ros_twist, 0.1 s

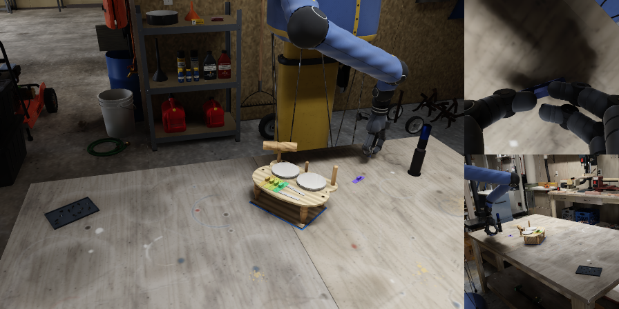R 505 17 30, 0 1 -100, -59 81 0, 7, tips 0 -17 159, 15 16 161, -15 8 159. Base. Camera 1686 -843 793, -84 20 -50, 23 97 0

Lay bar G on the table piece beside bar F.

twist: {linear: {x: -0.001, y: -0.007, z: 0.193}, angular: {x: -0.02, y: 0.01, z: -0.07}}
gripper: {position: 0.000}
thumb: {thumb_x: 0.000, thumb_y: 0.000, thumb_z: 0.000}
index: {index_x: 0.000, index_y: 0.000, index_z: 0.000}
middle: {middle_x: 0.000, middle_y: 0.000, middle_z: 0.000}
cmd_vel: {linear: {x: 0.000, y: 0.000}, angular: {z: 0.00}}
